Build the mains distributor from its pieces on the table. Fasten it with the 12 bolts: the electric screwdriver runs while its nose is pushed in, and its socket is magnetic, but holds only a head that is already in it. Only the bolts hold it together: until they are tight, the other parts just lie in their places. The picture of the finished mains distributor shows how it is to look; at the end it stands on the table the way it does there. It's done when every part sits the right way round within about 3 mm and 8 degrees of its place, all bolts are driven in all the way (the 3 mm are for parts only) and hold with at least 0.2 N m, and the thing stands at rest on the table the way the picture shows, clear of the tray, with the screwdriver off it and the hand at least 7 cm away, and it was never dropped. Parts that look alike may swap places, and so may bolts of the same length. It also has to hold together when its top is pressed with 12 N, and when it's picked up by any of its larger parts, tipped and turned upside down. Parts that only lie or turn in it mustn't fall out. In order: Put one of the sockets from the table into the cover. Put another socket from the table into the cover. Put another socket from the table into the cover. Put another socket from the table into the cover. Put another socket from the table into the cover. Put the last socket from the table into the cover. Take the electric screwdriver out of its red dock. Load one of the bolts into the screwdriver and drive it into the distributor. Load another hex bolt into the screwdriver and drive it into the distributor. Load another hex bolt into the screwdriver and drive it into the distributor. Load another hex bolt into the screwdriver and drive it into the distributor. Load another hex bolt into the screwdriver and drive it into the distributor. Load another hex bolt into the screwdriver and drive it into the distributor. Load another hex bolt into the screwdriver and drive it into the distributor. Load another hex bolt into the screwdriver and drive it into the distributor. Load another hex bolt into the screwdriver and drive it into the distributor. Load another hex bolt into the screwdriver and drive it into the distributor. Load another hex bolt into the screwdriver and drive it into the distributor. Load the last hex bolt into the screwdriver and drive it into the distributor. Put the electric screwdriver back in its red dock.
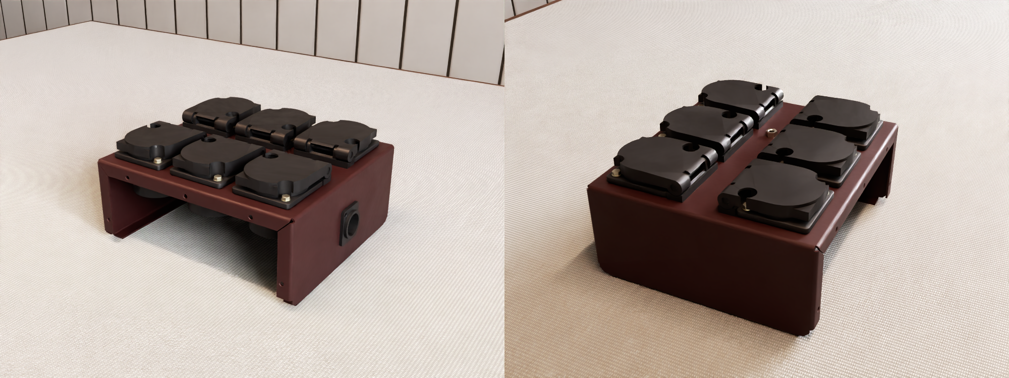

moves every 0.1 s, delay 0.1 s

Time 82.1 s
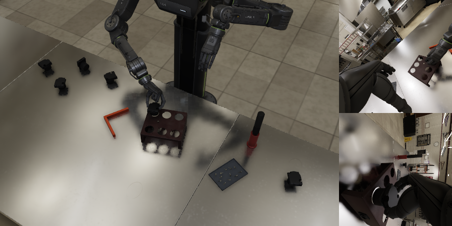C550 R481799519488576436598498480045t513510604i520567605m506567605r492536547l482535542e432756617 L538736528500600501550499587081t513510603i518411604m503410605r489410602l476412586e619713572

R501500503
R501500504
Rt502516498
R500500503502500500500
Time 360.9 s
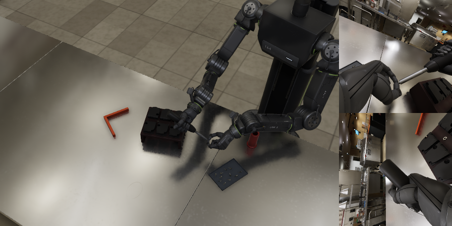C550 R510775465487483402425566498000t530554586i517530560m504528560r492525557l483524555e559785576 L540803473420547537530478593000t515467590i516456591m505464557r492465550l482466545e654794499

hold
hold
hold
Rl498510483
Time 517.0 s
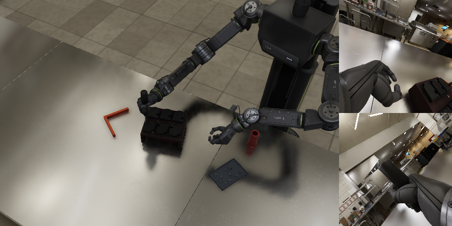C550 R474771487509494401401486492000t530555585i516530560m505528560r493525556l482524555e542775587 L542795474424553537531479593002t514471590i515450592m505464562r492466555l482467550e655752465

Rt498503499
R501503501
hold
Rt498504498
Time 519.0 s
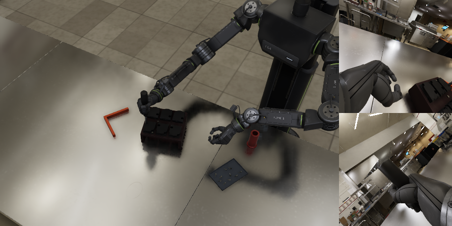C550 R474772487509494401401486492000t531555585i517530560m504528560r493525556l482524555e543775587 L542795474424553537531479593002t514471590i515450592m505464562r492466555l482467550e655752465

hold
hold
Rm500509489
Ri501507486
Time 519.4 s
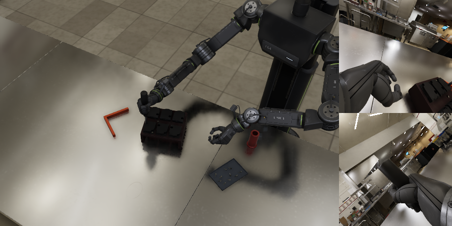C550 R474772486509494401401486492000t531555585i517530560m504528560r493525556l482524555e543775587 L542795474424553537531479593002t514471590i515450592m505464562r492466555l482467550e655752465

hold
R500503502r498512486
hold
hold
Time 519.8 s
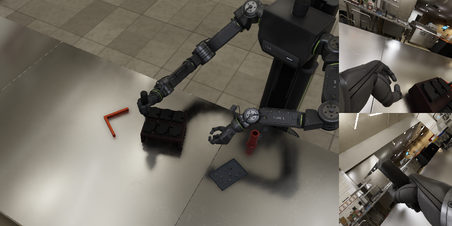C550 R474772486509494401401486492000t531555585i517530560m505528560r493525556l482524555e543775587 L542795474424553537531479593002t514471590i515450592m505464562r492466555l482467550e655752465

Rm500509488
hold
hold
hold
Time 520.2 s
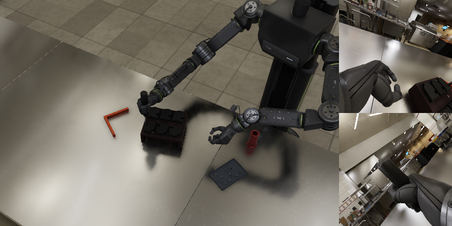C550 R474772487509494401401486492000t531555585i517530560m505528560r492525556l482524555e543775587 L542795474424553537531479593002t514471590i515450592m505464562r492466555l482467550e655752465

Ri501508487
hold
hold
Rt498505498
hold
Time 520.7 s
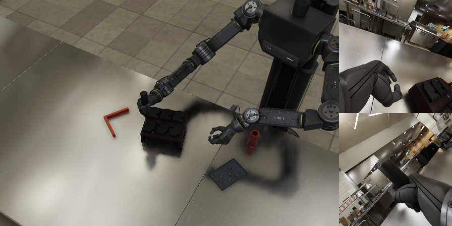C550 R474772487509494401401486492000t531555586i516530560m505528560r492525556l482524555e543775587 L542795474424553537531479593002t514471590i515450592m505464562r492466555l482467550e655752465

Rm500509489
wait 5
Rt497505496
Rr499512487
Rl499511484
hold
Rm499509489
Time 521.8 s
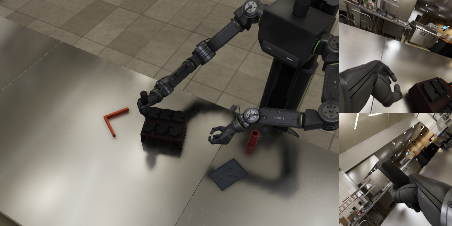C550 R474772487509494401401486492000t530555585i516530560m505528560r493525556l482524555e543775587 L542795474424553537531479593002t514471590i515450592m505464562r492466555l482467550e655752465

hold
hold
Rt498504498
Ri502507487
hold
Rm500509488
hold
hold
hold
Rt499504498
hold
hold
hold
Rr498512486
hold
Rt498504497
hold
hold
hold
Rr499512486
hold
hold
hold
Rl499510483
hold
hold
hold
Ri501507486
hold
Rt498503498
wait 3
R500501501t498504499 L500501499499501499500
R500498501 L501502496497504499500
R500495501r498512486 L501505493494507497500
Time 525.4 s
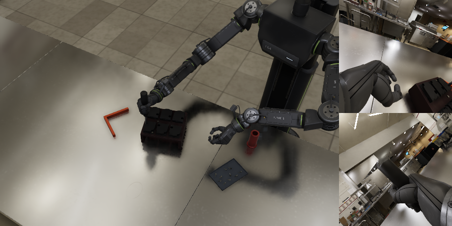C550 R474772487509494401401486492000t530555585i516530560m505528560r493525556l482524555e543775587 L542795474424553537531479593002t514471590i515450592m505464562r492466555l482467550e655752465

R501493501 L502508488491511496500
R501488501 L503510485488514495500
R502479501 L504511482486517494500e493478497
R503466501t498505497 L505512482485518494500
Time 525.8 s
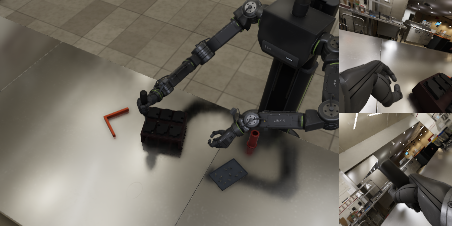C550 R473771486508494401401487493000t530554586i516530560m504528560r492525556l482524555e542775587 L542798470431560540540486590002t514471590i515450592m505464562r492466555l482467550e655749464

R504455501 L505513482485518494500
R508452498499500497500 L505514481485518494500
R518457492498500490500 L504514482485518494500
R529468486497499483500e493491503 L504513482485518493500
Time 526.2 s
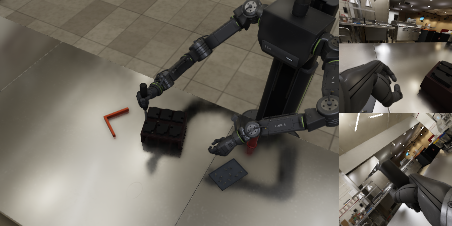C550 R474758486508493401401487493000t530554586i516530560m504528560r492525556l482524555e538771591 L544803464444571543558497582002t514471590i515450592m505464562r492466555l482467550e651742464

R537479482497499478500 L504512482485518493500
R539487480496499477500t498505496r499512486e503501491 L505512481485518493500
R540493478496500476500 L505512481484518494500
R540497478496500476500 L505512482484519494500
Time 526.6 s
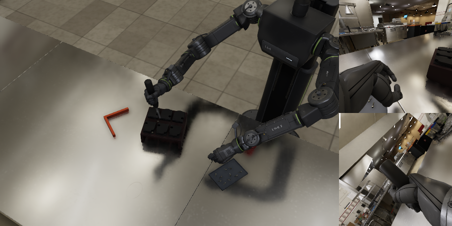C550 R484750481506487401401509493000t530555586i516530560m504528560r492525556l482524555e538770591 L545808458458581540574505567002t514471590i515450592m505464562r492466555l482467550e642732467

R540501478496500476500 L505513483484519493500
R539505479496499476500 L505513483485518493500
R539508479496499476500i501508487 L505513484485518493500
R539516479497499476500t499504498 L505513484485518493500
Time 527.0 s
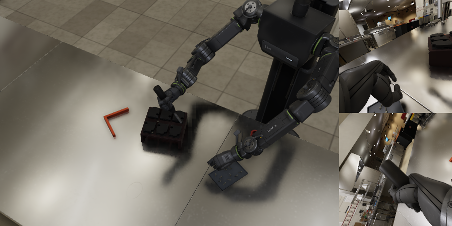C550 R497750473501480402407536491000t530555585i516530560m504528560r493525556l482524555e543774585 L547813451472590532587510548002t514471590i515450592m505464562r492466555l482467550e634731471

R537528480497500477500 L506513484484518493500
R532540484497500480500 L505515484485518494500
R522548490498500486500 L505517485486516495500e491536512
R514548495499500492500i502507487 L504519489489513496500
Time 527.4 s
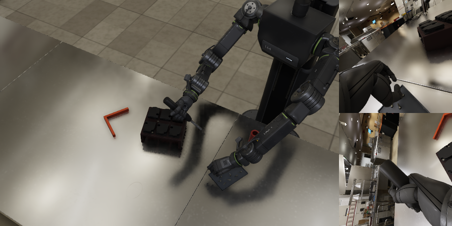C550 R509758467496476403420559489000t530555585i516530560m504528560r493525556l482524555e553781578 L549818445485597521596509527002t514471590i515450592m505464562r492466555l482467550e631737474

R507539499t498504498m500508487 L504520493492508497500
R504527501501500498500 L503518497
R502514502 L502511501498502499500
hold
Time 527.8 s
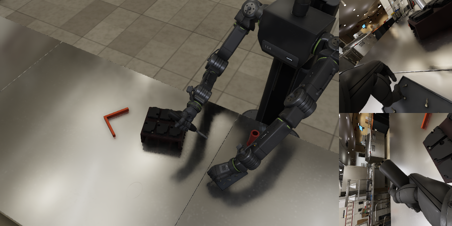C550 R512772465494475403425565488000t530555586i517530560m505528559r493525556l482524555e560786577 L549825441491599512599507514002t514471590i515450592m505464562r492466555l482467550e628749478

Rm500509488 L502500502
hold
hold
hold
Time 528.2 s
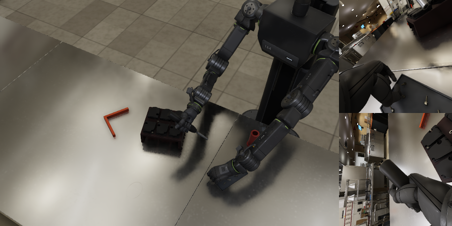C550 R512774465494476403425565488000t530555586i517530560m505528559r493525556l482524555e560786578 L549826441492599512599507513002t514471590i515450592m505464562r492466555l482467550e627752480

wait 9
Rm500509489
hold
hold
hold
hold
hold
hold
hold
hold
Li500499500
L502499504500498500500e505497494
L502500506500496500500t500501500
L503500507500494501500
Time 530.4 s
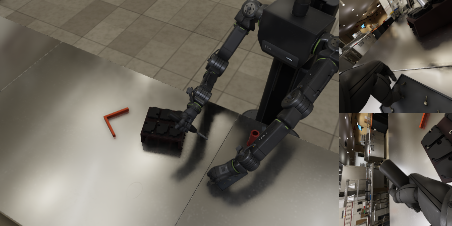C550 R512774465494476403425565488000t530555586i517530560m505528560r493525556l482524555e560786578 L550826441492599512599507514002t514471590i515449592m505464562r492466555l482467550e627752480

L503500507500494501500
L504502507500494500500
R501498501 L503503507500495500500
L502504506e502504500
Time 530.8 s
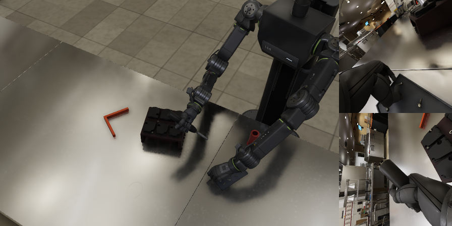C550 R512774465494476403425565488000t530555586i517530560m505528560r493525556l482524555e560787578 L550827443490599511598507521003t514472590i515449592m505464562r492466555l482467550e630747476

L502505504
L502505502
Rt498504497 L501504501
L501502501
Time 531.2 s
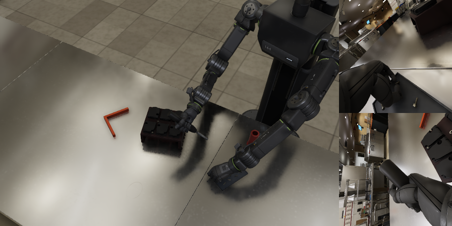C550 R512774465494476403425565488000t530555586i517530560m505528560r493525556l482524555e560787578 L550829444490599511597507523003t514472590i515449592m505464562r492466555l482467550e631748475

L501501502
L501501502
hold
Lt500501501
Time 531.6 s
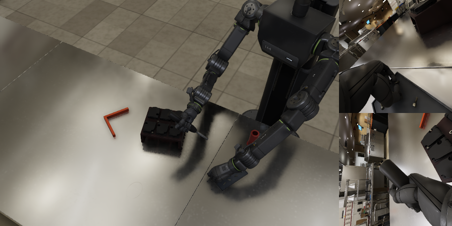C550 R512774465494476403425565488000t530555585i517530560m505528560r493525556l482524555e560787578 L550830443490599511597507523003t514472590i515449592m505464562r492466555l482467550e631749476

Rt499503498
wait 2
Rt498503499i501508487m499509488
Lt501501502
Le501506501
hold
L501501503
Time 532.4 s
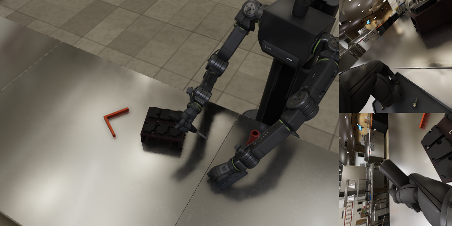C550 R512774465494476403425565488000t530555586i516530560m504528560r493525556l482524555e560787578 L550830443490599511597507523004t515472590i515449592m505464562r492466555l482467550e631749476

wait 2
Rm500509488
Lt500496500i500505500
hold
Lt500496500i501505500
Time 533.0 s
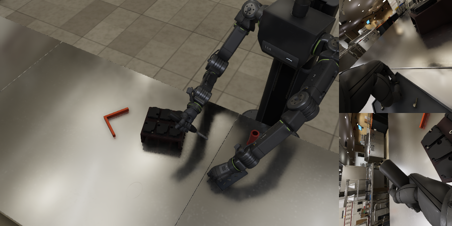C550 R512774465494476403425565488000t530555586i516530560m504528560r493525556l482524555e560787577 L550830444490599511597507523002t515472590i515450592m505464562r492466555l482467550e631750476

Li501505500
Lt500498501i501505500
Lt500497501
Lt500501500i500501499
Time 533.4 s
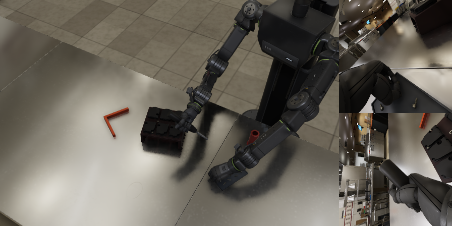C550 R512774465494476403425565488000t530555586i516530560m504528560r493525556l482524555e560787578 L550830444490599511597507523000t515468590i516456592m505464562r492466555l482467550e631750476

Rt498504498m500509488 Lt500498498i500503497m500500499r500500499l500500499
Rl500511483 Li500504497m500500497r500500498l500500498
Lt501497499i501504498r500500497
Lm500500497l501500498
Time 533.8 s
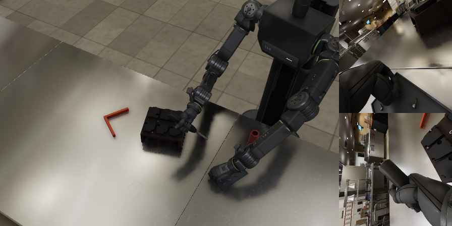C550 R512774465494476403425565488000t530555586i516530560m504528559r493525556l482524555e560787578 L550830444490599511597507523000t514468589i516457591m505464561r492466554l482467549e631750476

Lm500500497r500500498l501499498
Lr500499498
Lm500500498l500499499
Rl499510483 L501499502r500499498l500499499
L501497502m500499498
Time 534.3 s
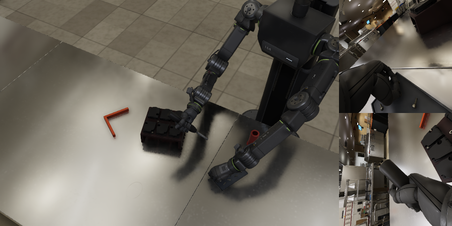C550 R512774465494476403425565488000t530555586i516530560m505528559r493525556l483524555e560787578 L550830444490599511597507523000t515467589i517457591m505463557r492465551l483466546e631750476

L501496501l500500499
L502494501t500498499i500503498
Rt499504497i502507487m501509489 L502493501
Rl499510483 L502492502t500498499i500502499m500500501
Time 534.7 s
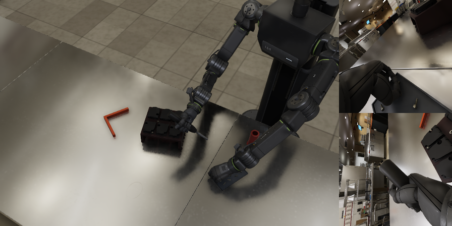C550 R512774465494476403425565488000t530555586i516530560m505528559r493525556l482524555e560787578 L550829444490599511597507523000t515468590i516457591m505462555r492465550l482466545e631749475

hold
hold
Rm500509488 Lr500500501l500500501
Lm500501501
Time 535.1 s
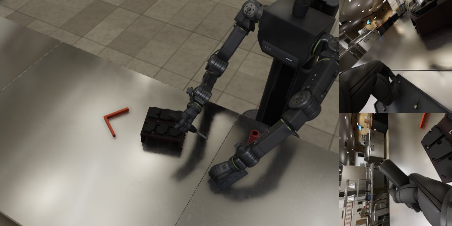C550 R512774465494476403425565488000t531555585i517530560m505528560r493525556l482524555e560787578 L550828444490599511597507523000t515468590i516457592m505463556r492465550l482466545e632747475

Rm499509488
hold
Rt498504498
hold
hold
hold
hold
hold
Rr498512486
hold
hold
hold
hold
Ri501508487
hold
Rr499512486
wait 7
Rm500509488
Li500501499
hold
hold
Li500502499
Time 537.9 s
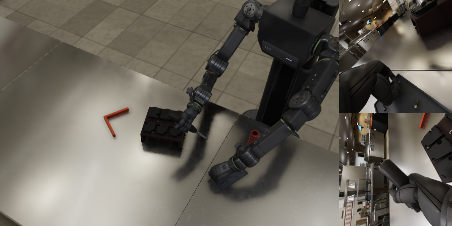C550 R512774465494476403425565488000t530555585i516530560m505528560r493525556l482524555e560787578 L550828444490599511597507523000t515468590i516457591m506464557r492465550l482466546e632747475

hold
hold
hold
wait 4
Rt498504498 L502492504499500501500
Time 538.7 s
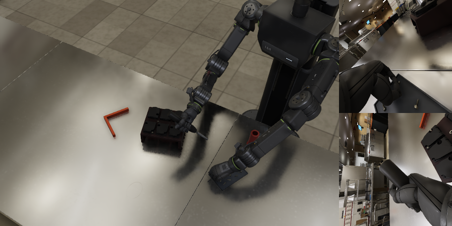C550 R512774465494476403425565488000t530555585i516530560m505528560r493525556l482524555e560787578 L550828444490599511597507523000t515467590i516457591m506464557r492465550l482466546e632747475

L503485508497500503500
L506482517494501507500
L509484527492501512500
L511487536492499517500
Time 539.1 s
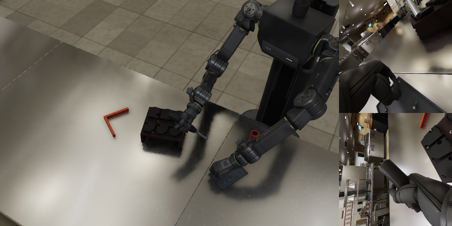C550 R512774465494476403425565488000t530555585i516530560m505528560r493525556l482524555e560787578 L551824446486599507597512522000t515467590i516457591m506464557r492465550l482466546e635742472

L511487539495496519500e538503483
L509488533502492517500
L506490523510488513500
L504495515516486508500
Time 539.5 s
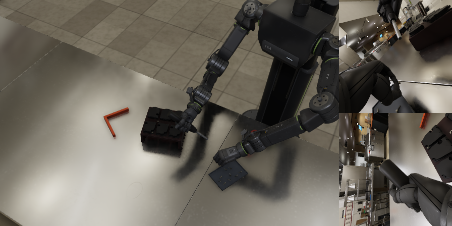C550 R512773465494476403425565488000t530555586i516530560m505528560r493525556l482524555e560786578 L554820458467594501591532527000t515467590i516457591m506464557r492465550l482466546e647739465

L503497510519485506500
Ri502507487 L503498508520485505500
L503497508520485505500
L504497508520485504500e505506499
